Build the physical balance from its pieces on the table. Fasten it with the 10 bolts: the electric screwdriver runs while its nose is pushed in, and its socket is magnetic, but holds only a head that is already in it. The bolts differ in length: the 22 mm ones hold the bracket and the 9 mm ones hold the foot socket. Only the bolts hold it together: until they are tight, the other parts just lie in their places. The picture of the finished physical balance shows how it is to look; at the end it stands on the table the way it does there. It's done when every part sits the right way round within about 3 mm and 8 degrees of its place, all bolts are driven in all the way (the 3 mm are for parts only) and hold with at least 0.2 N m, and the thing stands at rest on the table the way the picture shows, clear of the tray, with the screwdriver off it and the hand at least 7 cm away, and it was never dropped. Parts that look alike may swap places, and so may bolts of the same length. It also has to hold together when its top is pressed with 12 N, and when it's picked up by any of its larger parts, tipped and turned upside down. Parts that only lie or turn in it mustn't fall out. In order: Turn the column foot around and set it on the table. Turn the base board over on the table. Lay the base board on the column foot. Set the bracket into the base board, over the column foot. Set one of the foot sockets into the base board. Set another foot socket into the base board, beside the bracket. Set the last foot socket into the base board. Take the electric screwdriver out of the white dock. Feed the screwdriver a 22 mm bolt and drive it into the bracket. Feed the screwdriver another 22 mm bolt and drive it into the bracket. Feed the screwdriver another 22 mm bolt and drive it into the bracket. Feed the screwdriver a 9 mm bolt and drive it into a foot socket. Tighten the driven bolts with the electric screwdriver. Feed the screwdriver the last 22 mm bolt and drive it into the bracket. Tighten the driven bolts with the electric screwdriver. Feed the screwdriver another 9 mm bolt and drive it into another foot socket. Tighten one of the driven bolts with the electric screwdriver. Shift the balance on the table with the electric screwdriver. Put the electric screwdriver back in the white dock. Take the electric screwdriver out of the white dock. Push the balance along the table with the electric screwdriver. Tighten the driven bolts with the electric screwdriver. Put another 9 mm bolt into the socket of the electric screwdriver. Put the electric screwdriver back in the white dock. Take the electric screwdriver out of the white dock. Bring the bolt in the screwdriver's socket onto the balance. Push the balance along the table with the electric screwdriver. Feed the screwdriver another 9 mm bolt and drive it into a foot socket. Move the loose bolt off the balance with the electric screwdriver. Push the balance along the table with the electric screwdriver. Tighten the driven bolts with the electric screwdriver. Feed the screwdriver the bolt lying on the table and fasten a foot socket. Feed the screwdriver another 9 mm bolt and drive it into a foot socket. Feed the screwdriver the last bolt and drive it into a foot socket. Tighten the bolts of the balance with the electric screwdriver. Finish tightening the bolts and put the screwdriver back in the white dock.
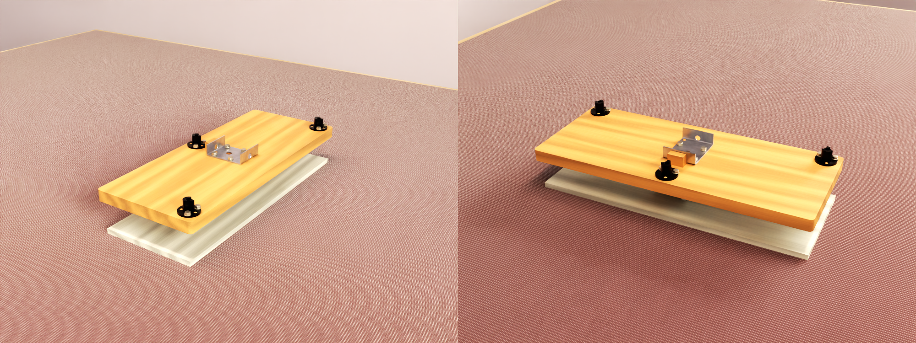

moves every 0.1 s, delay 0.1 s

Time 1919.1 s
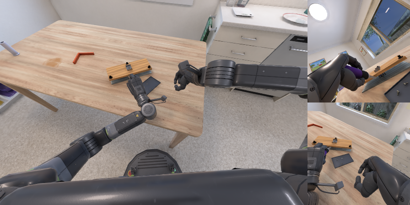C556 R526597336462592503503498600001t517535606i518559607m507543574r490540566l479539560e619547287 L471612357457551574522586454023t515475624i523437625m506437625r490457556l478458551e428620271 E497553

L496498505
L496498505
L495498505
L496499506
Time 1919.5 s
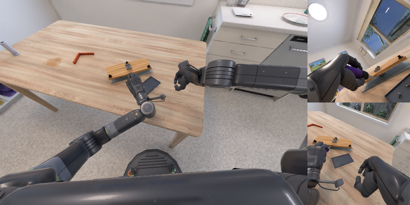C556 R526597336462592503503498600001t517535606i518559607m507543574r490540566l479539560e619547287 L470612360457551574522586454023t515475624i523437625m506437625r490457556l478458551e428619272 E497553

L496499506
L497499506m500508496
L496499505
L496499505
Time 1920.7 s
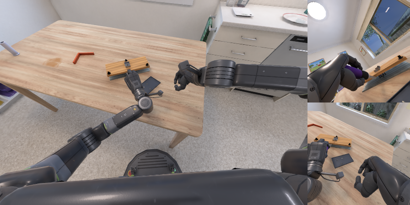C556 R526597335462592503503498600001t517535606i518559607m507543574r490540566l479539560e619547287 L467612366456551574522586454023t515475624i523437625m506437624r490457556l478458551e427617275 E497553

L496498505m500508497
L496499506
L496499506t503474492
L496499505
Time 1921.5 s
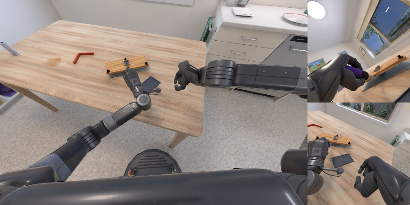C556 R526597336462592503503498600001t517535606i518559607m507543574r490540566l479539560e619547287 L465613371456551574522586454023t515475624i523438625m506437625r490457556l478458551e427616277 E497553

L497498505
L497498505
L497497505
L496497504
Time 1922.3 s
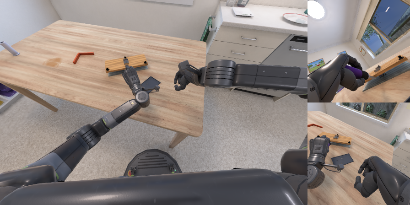C556 R526597335462592503503498600001t517535606i518559607m507543574r490540566l479539560e619547287 L463612375456551574522586454023t515476624i522438624m506437625r490457556l478458551e426615278 E497553

L497498505
L497498505
L497498505
L496498505
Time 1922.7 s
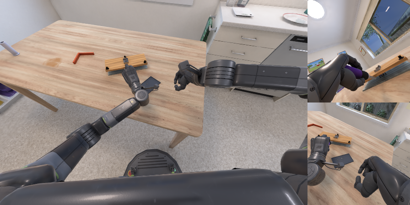C556 R526597335462592503503498600001t517535606i518559607m507543574r490540566l479539560e619547287 L462612377456551574522586454023t515476624i522438624m506437625r490457556l478458551e427614279 E497553

L496498505
L496498505
L497499505m500507497
L497499505
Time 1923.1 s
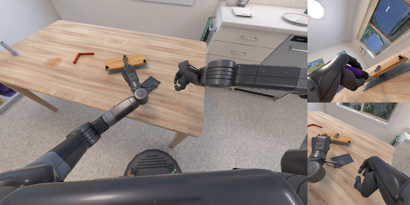C556 R526597335462592503503498600001t517535606i518559607m507543574r490540566l479539560e619547287 L461612379456551574522586454023t515476624i522438624m506437625r490457556l478458551e427614280 E497553

L497498504
hold
L498498501
hold
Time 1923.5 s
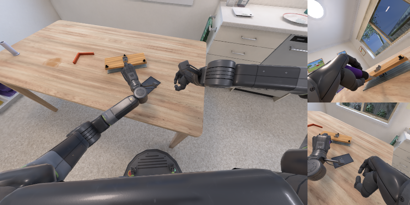C556 R526597335462592503503498600001t517535606i518559607m507543574r490540566l479539560e619547287 L460612380456551574522586454023t515475624i522437624m507437625r490457556l478458551e427613280 E497553

hold
hold
hold
hold
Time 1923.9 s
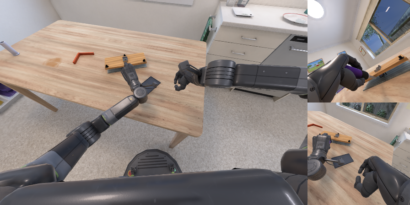C556 R526597335462592503503498600001t517535606i518559607m507543574r490540566l479539560e619547287 L460612381456550575522586454023t515475624i522437625m507437625r490457556l478458551e427613280 E497553

hold
hold
hold
Lt502474491
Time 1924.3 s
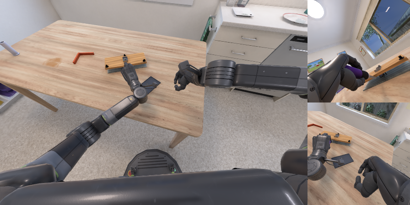C557 R526597335462592503503498600001t517535606i518559607m507543574r490540566l479539560e619547287 L460612381456550575522586454023t515475624i522437625m507437625r490457556l478458551e427613280 E497553

hold
hold
hold
hold
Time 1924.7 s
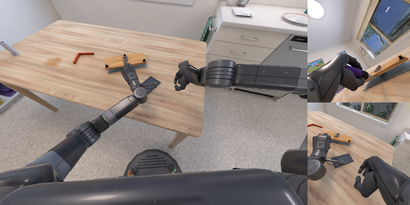C557 R526597335462592503503498600001t517535606i518559607m507543574r490540566l479539560e619547287 L460612381457550575522586455023t515475624i522437625m507437625r490457556l478458551e427613280 E497553

hold
hold
hold
hold
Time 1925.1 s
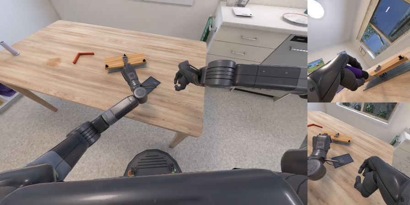C557 R526597335462592503503498600001t517535606i518559607m507543574r490540566l479539560e619547287 L460612381456550575522586455023t515475624i522437625m507437625r490457556l478458551e427613280 E497553

Li500508498
hold
hold
Li499509497
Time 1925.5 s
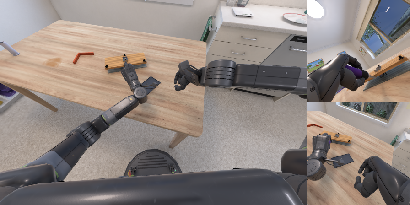C556 R526597335462592503503498600001t517535606i518559607m507543574r490540566l479539560e619547287 L460612381456550575522586455023t515475624i524437625m507436625r490457556l478458551e427613280 E497553

hold
hold
hold
hold
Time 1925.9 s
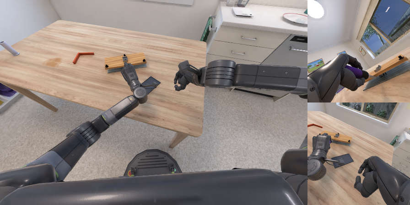C557 R526597335462592503503498600001t517535606i518559607m507543574r490540566l479539560e619547287 L460612381457550575522586455023t515475624i524437625m507436625r490457556l478458551e427613280 E497553

hold
hold
hold
hold
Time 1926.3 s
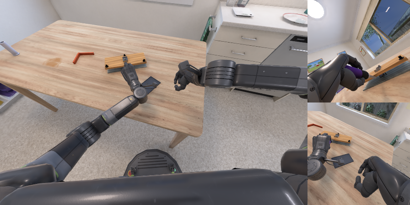C557 R526597335462592503503498600001t517535606i518559607m507543574r490540566l479539560e619547287 L460612381457550575522586455023t515475624i524437625m507436625r490457556l478458551e427613280 E497553

hold
hold
hold
hold
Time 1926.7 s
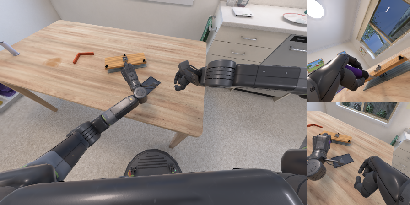C557 R526597335462592503503498600001t517535606i518559607m507543574r490540566l479539560e619547287 L460612381457550575522586455023t515475624i524437625m507436625r490457556l478458551e427613280 E497553

hold
hold
hold
hold
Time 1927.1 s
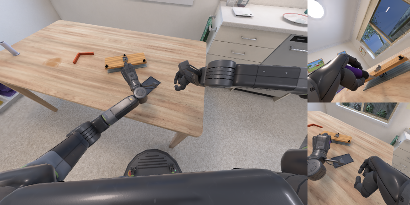C557 R526597335462592503503498600001t517535606i518559607m507543574r490540566l479539560e619547287 L460612381457550575522586455023t515475624i524437625m507436625r490457556l478458551e427613280 E497553

hold
hold
hold
hold
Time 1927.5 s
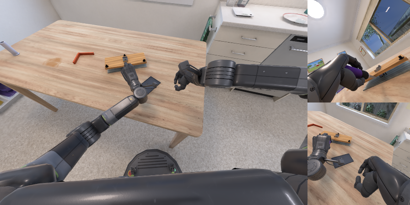C557 R526597335462592503503498600001t517535606i518559607m507543574r490540566l479539560e619547287 L460612381456550575522586454023t515475624i524437625m507436625r490457556l478458551e427613280 E497553

hold
hold
L500498498
L500498497
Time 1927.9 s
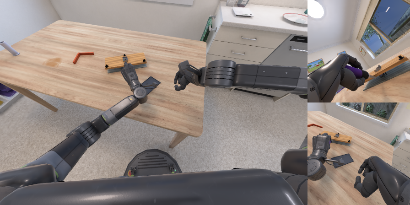C557 R526597335462592503503498600001t517535606i518559607m507543574r490540566l479539560e619547287 L460612381457550575522586455023t515475624i524437625m507436625r490457556l478458551e427613280 E497553

L500498495
L500497495e498499501
L501496495
L500494497
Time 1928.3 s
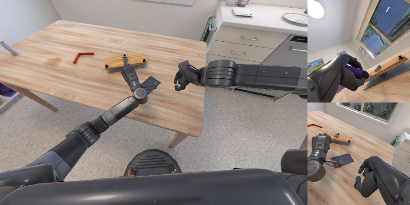C557 R526597335462592503503498600001t517535606i518559607m507543574r490540566l479539560e619547287 L461612379457550575522586455023t515475624i524437625m507436625r490457556l478458551e426613280 E497553

L499495499
L498495502
L497496503
L497497504
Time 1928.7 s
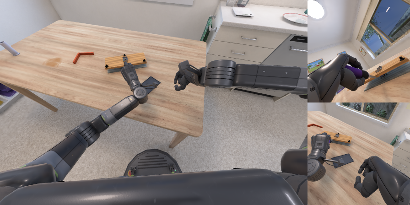C557 R526597335462592503503498600001t517535606i518559607m507543574r490540566l479539560e619547287 L461611380457550575522586455023t515475624i524437625m507436625r490457556l478458551e426613280 E497553

L497498504
L498498505
L497498505m499508498
L497498505t503474491i498508498
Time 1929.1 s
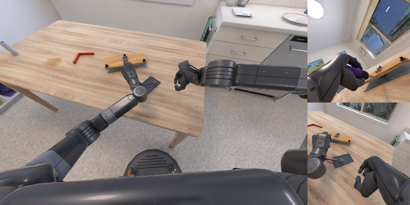C556 R526597335462592503503498600001t517535606i518559607m507543574r490540566l479539560e619547287 L460611382456551574522586454023t515475624i524437625m507437625r490457556l478458551e426612282 E497553

L496499505
L497498505
L497498505
L497498505
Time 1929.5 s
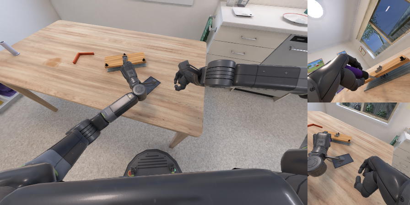C556 R526597335462592503503498600001t517535606i518559607m507543574r490540566l479539560e619547287 L459611384456551574522586454023t515475624i523437625m506437625r490457556l478458551e426612282 E497553

L497498505
L497498505
L497498505
L497498505
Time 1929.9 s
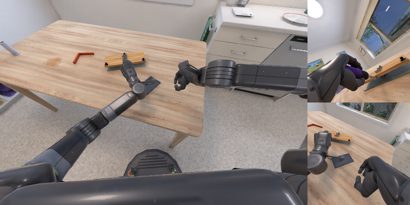C556 R526597335462592503503498600001t517535606i518559607m507543574r490540566l479539560e619547287 L458611386456551574522586454023t515475624i523437625m506437625r490457556l478458551e427611283 E497553

L497498505
L497498505
L497498505
L497498505
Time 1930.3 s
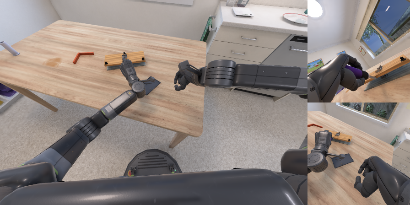C556 R526597335462592503503498600001t517535606i518559607m507543574r490540566l479539560e619547287 L457611388456551574522586454023t515475624i523437625m506437625r490457556l478458551e427610284 E497553

L497498505
L497498505t502474491
L497498506
L497499506
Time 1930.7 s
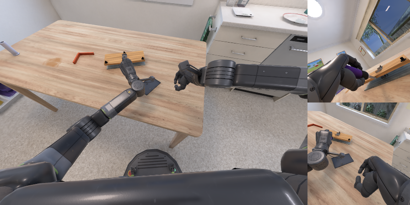C556 R526597335462592503503498600001t517535606i518559607m507543574r490540566l479539560e619547287 L456611391456551574522586454023t515475624i523437625m506437625r490457556l478458551e428609285 E497553

L496499505
L496498505
L496498505
L497498505
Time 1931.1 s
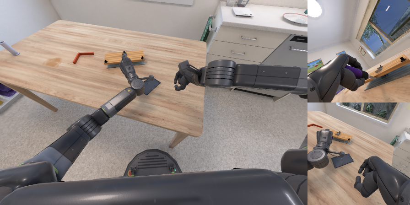C556 R526597335462592503503498600001t517535606i518559607m507543574r490540566l479539560e619547287 L455611393456551574522586454023t515475624i523437625m506437625r490457556l478458551e428609286 E497553

L497498504
L498497504
L497497505
L497498505
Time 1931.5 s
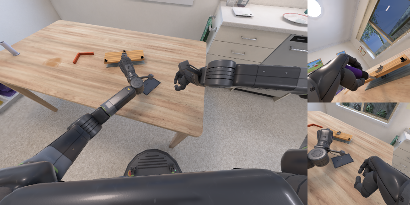C557 R526597335462592503503498600001t517535606i518559607m507543574r490540566l479539560e619547287 L454610395456551574522586454023t515475624i523437625m506437625r490457556l478458551e428607287 E497553

L497499505e499495505
L497499505
L496499505
L496498505
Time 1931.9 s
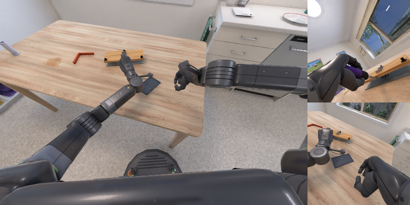C556 R526597335462592503503498600001t517535606i518559607m507543574r490540566l479539560e619547287 L453610397456551574522586454023t515475624i523437625m506437625r490457556l478458551e428606289 E497553

L497498505
L497498505
L497498505
L497498505
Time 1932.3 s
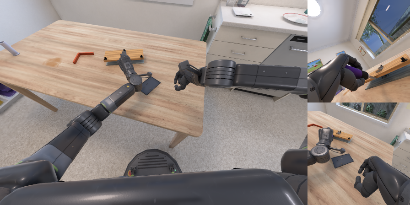C557 R526597335462592503503498600001t517535606i518559607m507543574r490540566l479539560e619547287 L453611399456551574522586454023t515475624i523437625m506437625r490457556l478458551e429605289 E497553

L497498505
L497498505
L497498505
L497498505
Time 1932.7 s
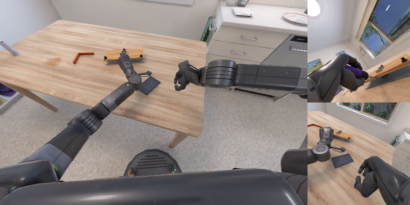C557 R526597335462592503503498600001t517535606i518559607m507543574r490540566l479539560e619547287 L452611401456551574522586454023t515475624i523437625m506437625r490457556l478458551e430604290 E497553

L497498505
L497498505
L497498505
L498498505m500508497
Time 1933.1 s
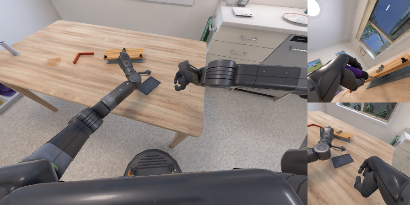C557 R526597335462592503503498600001t517535606i518559607m507543574r490540566l479539560e619547287 L451611404456551574522586454023t515475624i523438625m506437625r490457556l478458551e431603292 E497553

L498498505
L497498505
L497498505
L497498505
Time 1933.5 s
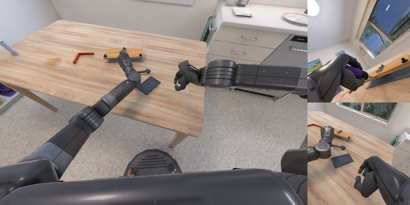C557 R526597335462592503503498600001t517535606i518559607m507543574r490540566l479539560e619547287 L450611406456551574522586454023t515475624i523438625m506437625r490457556l478458551e431602293 E497553

L497498505
L497498506
L497498506
L497498505
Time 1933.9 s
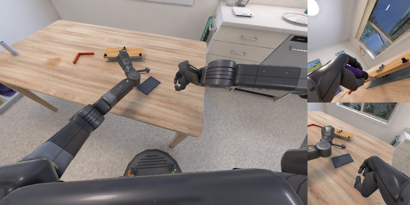C557 R526597335462592503503498600001t517535606i518559607m507543574r490540566l479539560e619547287 L449611408456551574522586454023t515475624i523438625m506437625r490457556l478458551e432601294 E497553

L497498505
L497498504
L497498504
L497498504
